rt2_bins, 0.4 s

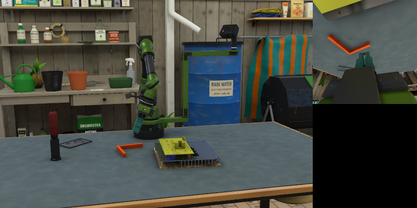R 332 -114 125, -6 -36 -93, 99 -15 0, 8. Camera 1863 -316 510, -97 19 -17, 19 98 -1

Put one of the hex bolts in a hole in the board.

0 168 186 120 161 123 133 255
